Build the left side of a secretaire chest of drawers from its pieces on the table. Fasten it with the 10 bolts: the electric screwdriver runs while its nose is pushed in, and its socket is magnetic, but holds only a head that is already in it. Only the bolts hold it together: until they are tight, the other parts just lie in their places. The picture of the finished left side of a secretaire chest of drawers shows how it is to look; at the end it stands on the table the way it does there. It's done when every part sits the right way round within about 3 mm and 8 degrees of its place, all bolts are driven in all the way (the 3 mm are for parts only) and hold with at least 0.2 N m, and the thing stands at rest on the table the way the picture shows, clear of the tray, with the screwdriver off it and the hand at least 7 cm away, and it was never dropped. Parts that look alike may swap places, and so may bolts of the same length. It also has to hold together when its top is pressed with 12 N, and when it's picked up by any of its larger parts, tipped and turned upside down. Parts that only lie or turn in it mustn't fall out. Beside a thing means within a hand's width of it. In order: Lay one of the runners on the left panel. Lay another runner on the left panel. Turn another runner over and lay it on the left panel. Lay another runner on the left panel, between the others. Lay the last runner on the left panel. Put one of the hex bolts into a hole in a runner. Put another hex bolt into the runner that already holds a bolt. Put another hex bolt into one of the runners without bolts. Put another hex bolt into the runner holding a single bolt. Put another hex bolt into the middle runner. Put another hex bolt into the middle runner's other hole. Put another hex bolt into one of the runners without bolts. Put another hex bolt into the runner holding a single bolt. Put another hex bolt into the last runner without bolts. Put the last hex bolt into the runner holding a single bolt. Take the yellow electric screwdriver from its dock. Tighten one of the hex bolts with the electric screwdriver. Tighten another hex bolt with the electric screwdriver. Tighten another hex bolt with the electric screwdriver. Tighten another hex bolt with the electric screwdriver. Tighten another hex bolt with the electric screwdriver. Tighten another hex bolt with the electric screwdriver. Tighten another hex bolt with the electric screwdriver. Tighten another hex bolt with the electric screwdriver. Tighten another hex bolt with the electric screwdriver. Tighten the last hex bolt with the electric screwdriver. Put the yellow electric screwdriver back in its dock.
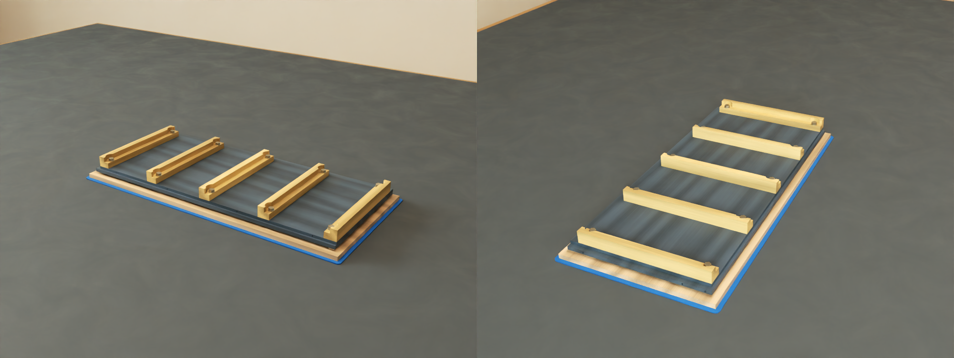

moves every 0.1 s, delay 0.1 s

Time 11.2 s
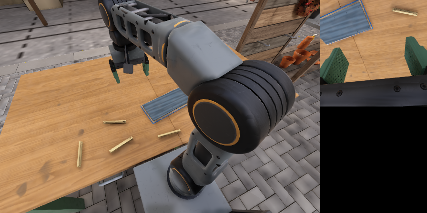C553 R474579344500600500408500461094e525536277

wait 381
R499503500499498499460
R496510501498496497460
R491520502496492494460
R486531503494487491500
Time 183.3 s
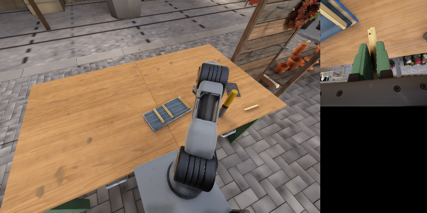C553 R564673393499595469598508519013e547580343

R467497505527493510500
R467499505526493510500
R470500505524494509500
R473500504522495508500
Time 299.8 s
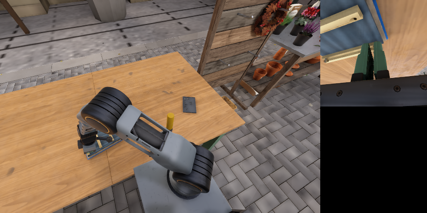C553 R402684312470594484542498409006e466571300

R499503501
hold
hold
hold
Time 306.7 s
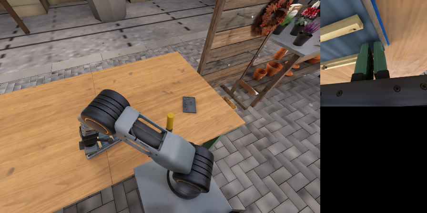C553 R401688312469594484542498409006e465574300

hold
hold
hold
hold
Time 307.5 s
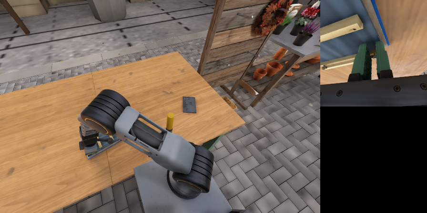C553 R401688312469594484542498409012e465574300

hold
hold
hold
hold
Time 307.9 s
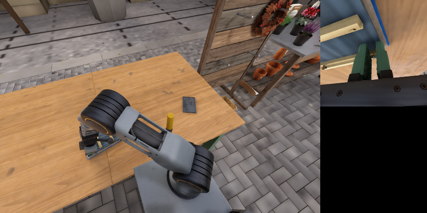C553 R401688312469594484542498409012e465574300

hold
hold
hold
hold
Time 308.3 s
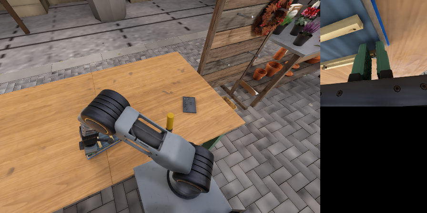C553 R401688312469594484542498409012e465574300

hold
hold
hold
hold
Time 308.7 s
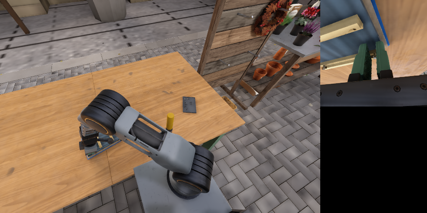C553 R401688312469594484542498409012e465574300

hold
hold
hold
hold
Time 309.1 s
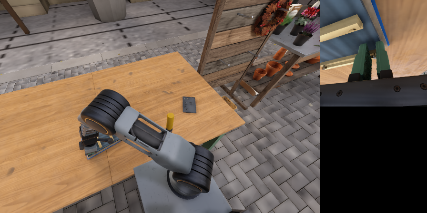C553 R401688312469594484542498409012e465574300

hold
hold
hold
hold
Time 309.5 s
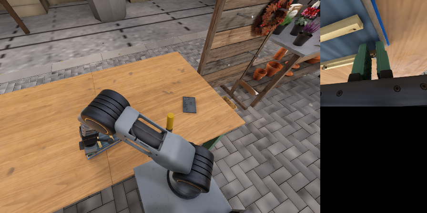C553 R401688312469594484542498409012e465574300

hold
hold
hold
hold
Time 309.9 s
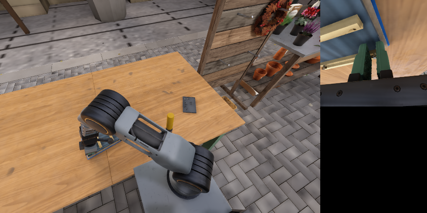C553 R401688312469594484542498409012e465574300

hold
hold
hold
hold
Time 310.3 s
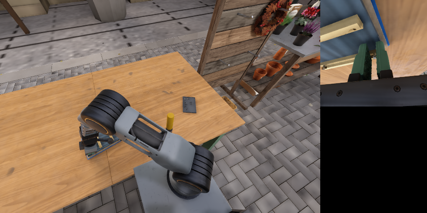C553 R401688312469594484542498409012e465574300

hold
hold
hold
hold
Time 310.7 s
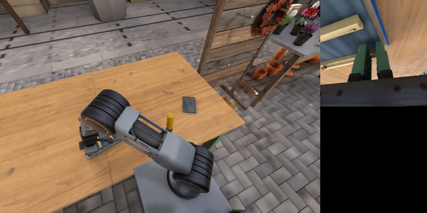C553 R401688312469594484542498409012e465574300

hold
hold
hold
hold
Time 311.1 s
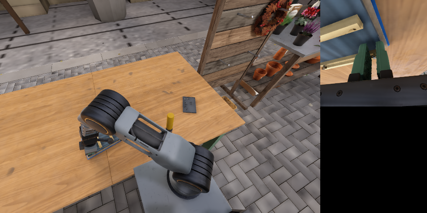C553 R401688312469594484542498409012e465574300

hold
hold
hold
hold
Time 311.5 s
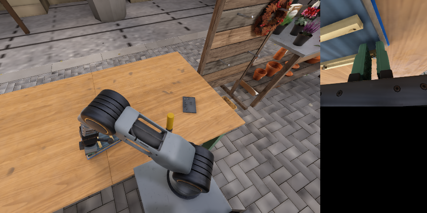C553 R401688312469594484542498409012e465574300

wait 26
R500499500
R501496501
R503491504499501499510
R508487510497505498500
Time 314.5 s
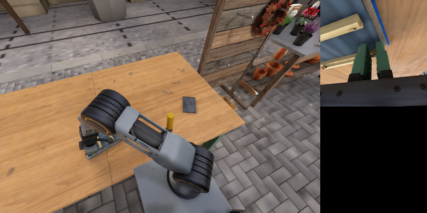C553 R402687312469594484542498409012e465573300

R514487518496508496500
R523489527493513493500
R530493535491516492500
R534494539490518491500
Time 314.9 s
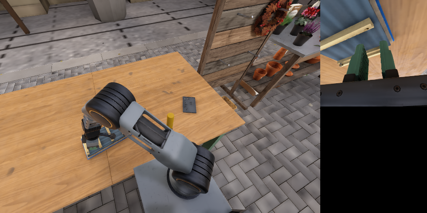C553 R407682319473595482530490405022e469570304

R535496539490519491500
R537497538490519490500
R539499537489518490500
R540500535490518491500
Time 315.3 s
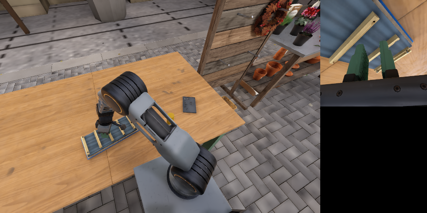C553 R422680335479594474501474404022e477569314

R541500533490519491500
R544498532490519490500
R544498531490518490500
R545498530490518491500
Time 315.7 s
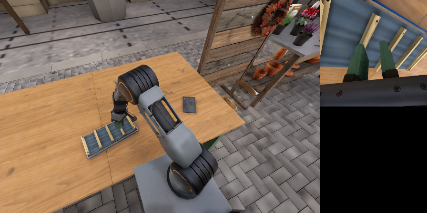C553 R440679350484592465471461413022e485570324

R546499529490518491500
R546500527490518490500
R544501526490518490500
R544502524490518491500
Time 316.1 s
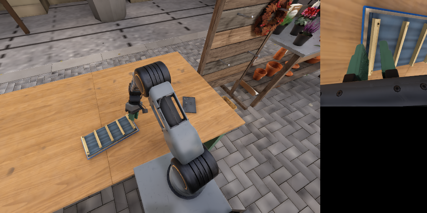C553 R459679362485588455444455431022e495573334

R545502523490519491500
R547502522490519490500
R548502520490518490500
R549502519490518491500
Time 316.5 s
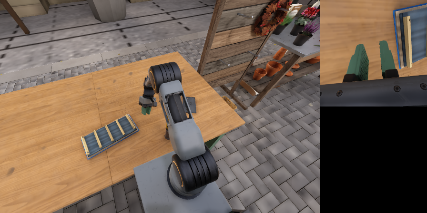C553 R478680372483583447421456456022e505579342

R549501517490519491500
R550500516490519490500
R549498515490518490500
R550499514489518491500
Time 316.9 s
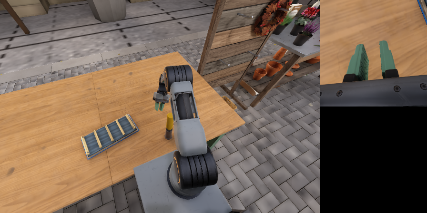C553 R499680380478577440408464487022e518585347

R550500513489519491500
R551502511489519490500
R550504509490519490500
R549505507490519490500
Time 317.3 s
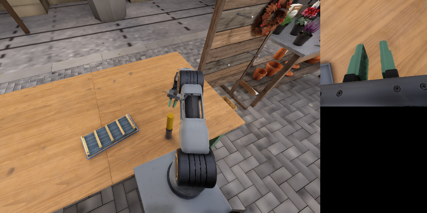C553 R521680386471570435404477518022e531593351

R548505505490519490500
R541506503491516492500
R531508502493512494500
R519510501496507496500
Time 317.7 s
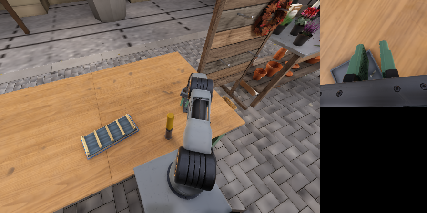C553 R541682388462565434411495545022e544604351

R509510500498504498500
R503508500
R501505500
hold
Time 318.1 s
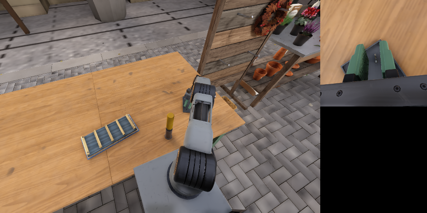C553 R546686388460564434415500552022e547611351

R500501500
hold
hold
hold
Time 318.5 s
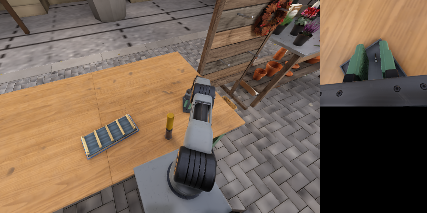C553 R547686388460564434415500552022e548611351

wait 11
R500500500500500500497
R501500501500498500508
R501500501500497500500
hold
R500501500500499500497
hold
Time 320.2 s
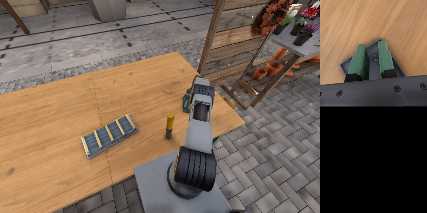C553 R547686389462564433413500550019e547612351

R500502500
R500505500
R500508500500500500497
R500507500
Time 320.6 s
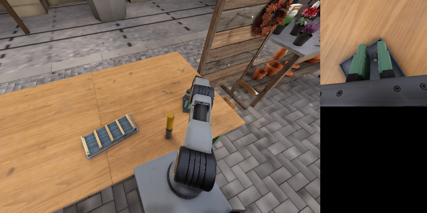C553 R547687389462564433413500549016e547614351

R500504500
hold
R500501500500500500497
R500500500
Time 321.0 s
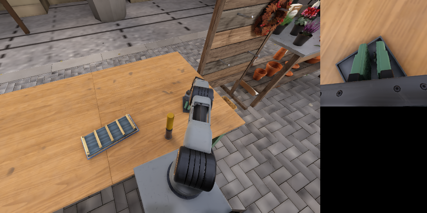C553 R547690389462564433413500549013e547616351

R500500500500500500497
hold
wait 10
R500500500500501500500
R501500500500503500500
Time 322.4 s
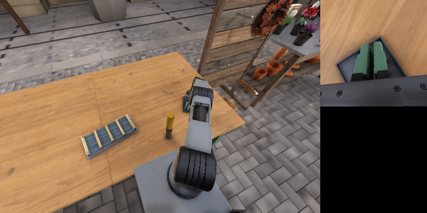C553 R547690389462564433413500549007e547616351

R501500500500506500500
R501500499500509500500
R501500499500512500500
R502500500500514500500
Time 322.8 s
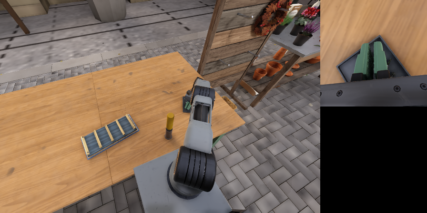C553 R547690389457564436417500556007e549614351

R502499500500514500500
R502499500500514500500
R502499501500514500500
R502500501500513500500
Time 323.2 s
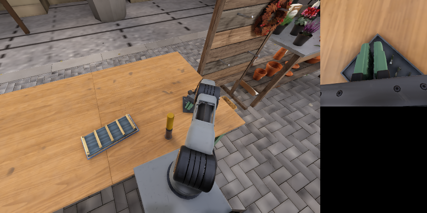C553 R548689389445564447430500572007e553610349

R501500500501510500500
R501500500501507500500
R501500500500504500500
hold
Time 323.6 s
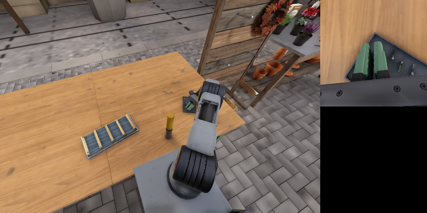C553 R548689389437564456442500582007e555606348

R500500500500501500504
hold
hold
hold
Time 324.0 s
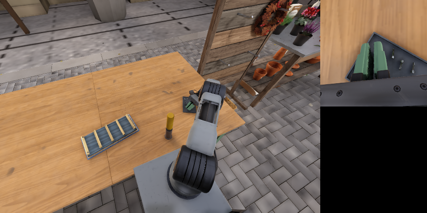C553 R548689389436564457444500583007e556606348

hold
hold
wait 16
R500498500
R500497500
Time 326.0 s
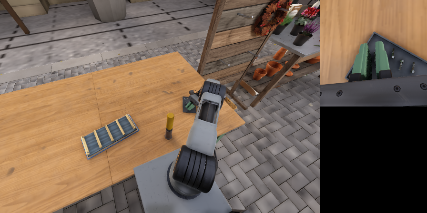C553 R548689389436564457444500583011e556606348

R500495500499500502500
R500494500498500503512
R501494500496500505500
R501495500495500506500
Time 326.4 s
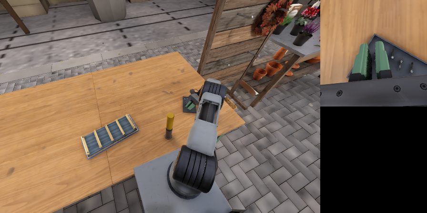C553 R548687389435562456444500583011e556606348

R501496500495500506500
R500497500497500505500
R500499500498500503500
hold
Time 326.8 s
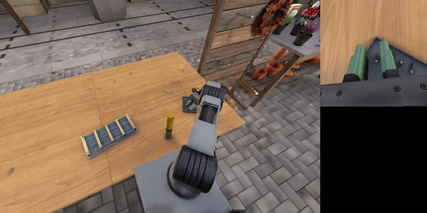C553 R549686389430554453444500583023e557611348

hold
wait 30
R500502500
R500504501
R500507501500499500500
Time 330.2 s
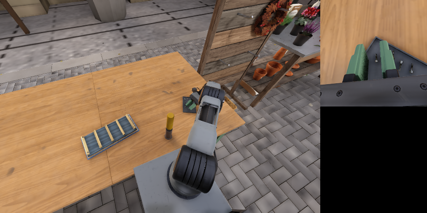C553 R549686389430553452444500583023e557613348

R500508500
R500507500
R500504500
hold
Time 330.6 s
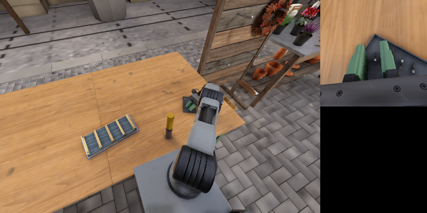C553 R549689389430553452443501582023e557616348

R500501500500500500478
hold
hold
hold
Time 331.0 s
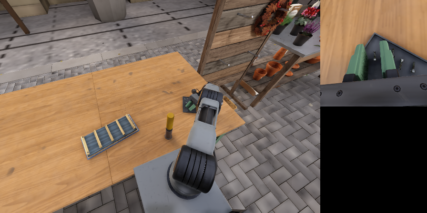C553 R549689389430553452443500582023e557617348

hold
hold
hold
hold
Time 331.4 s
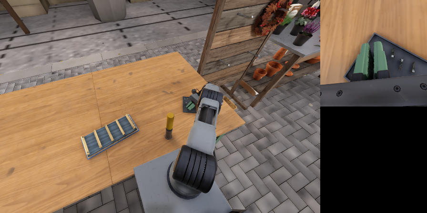C553 R549689389430553452443500582006e557617348

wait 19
R499498499
R498493499
R491487498502501498500
R481483496503501496500
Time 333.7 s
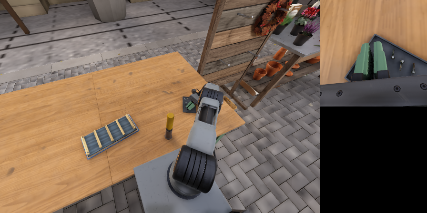C553 R549688389430553452443500582006e557615348

R469485494504501493500
R458491492505501491500
R450494490506501489500
R448494489506501489500
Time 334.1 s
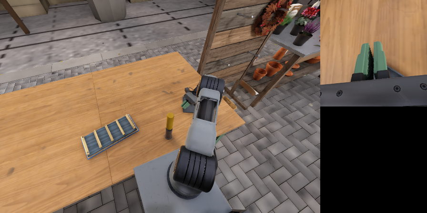C553 R536683386435562456445501583006e550596348

R448495489507502489500
R448496489507502489500
R448496488506501489500
R447496488506501489500
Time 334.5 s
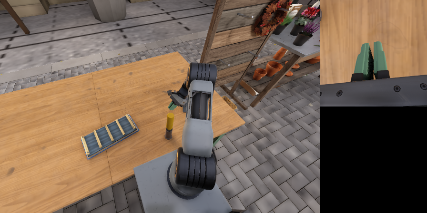C553 R514681382445576464447501585006e535579345

R448497487507502489500
R449496487507502489500
R449496486506502489500
R448496486506501489500
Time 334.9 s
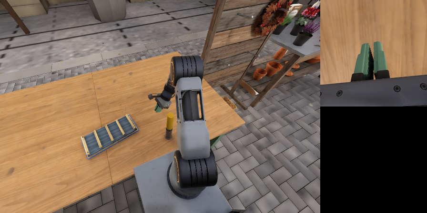C553 R492680376458587473449502586006e519569338

R448498485506501489500
R448499485507502489500
R448501485507502490500
R447502485506501490500
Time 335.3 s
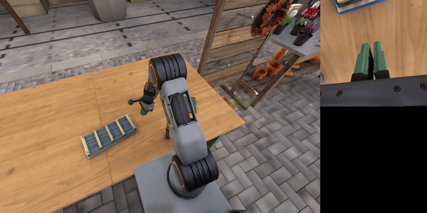C553 R470679370474595483451502587006e503564331

R448502485506501489500
R449501485506502489500
R451500484507502490500
R450499482507502489500
